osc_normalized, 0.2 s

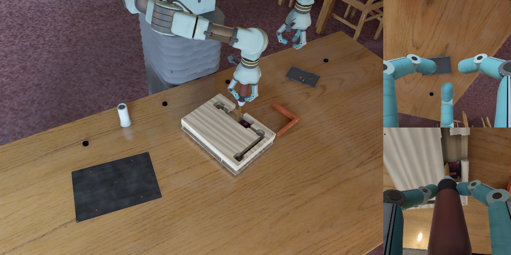R 577 -6 206, 1 1 -100, 35 94 1, 26, tips 0 -22 145, 22 10 145, -13 9 143. L 451 302 259, 0 0 -100, -59 -81 1, 34, tips 0 25 133, 22 -13 133, -22 -13 133. Base. Camera 1208 -554 1002, -56 30 -77, 45 89 1

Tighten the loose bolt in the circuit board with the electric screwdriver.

[0.002, -0.002, -0.035, 0.000, 0.002, -0.140, 0.85, 0.000, 0.000, 0.000, 0.000, 0.000, 0.000, 0.000, 0.000, 0.000, 0.000, 0.000, 0.000, 0.000, 0.000, 0.000, 0.52, 0.000, 0.000, 0.000, 0.000, 0.000, 0.000, 0.000, 0.000, 0.000, 0.000, 0.000, 0.000]
